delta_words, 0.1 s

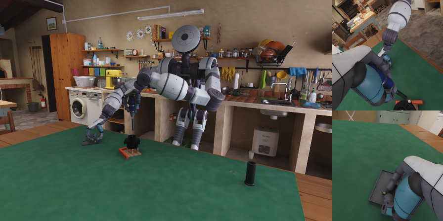R -507 522 1322, 13 94 -33, -93 0 -37, 2, tips 24 42 133, 27 75 135, 9 55 93. L -209 257 1205, -2 100 4, 82 4 -57, 27, tips 21 -33 153, 33 -79 154, 9 -81 154. Base. Camera 531, 1 21 98, 100 -2 0

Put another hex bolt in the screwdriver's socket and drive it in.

R right 0 close 1i500500500m500500500 L up 1 close 15t503472491i498512496m500513495 B500500500
